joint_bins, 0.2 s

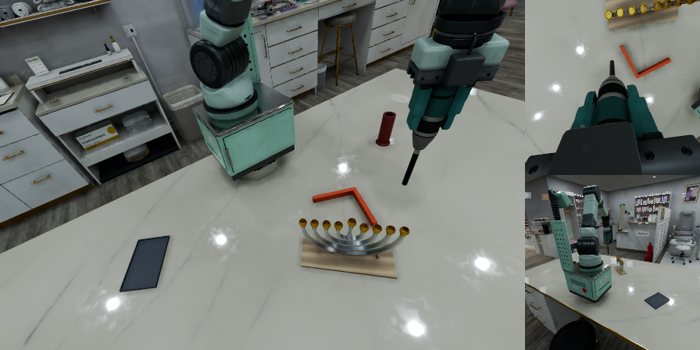R joints -26 28 -8 95 4 58 59, 463 142 1082, 0 0 -100, -67 -75 1, 37. Camera 637 -253 1330, -67 29 -68, 51 84 -15

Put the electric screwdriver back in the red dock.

110 122 129 141 127 121 153 57
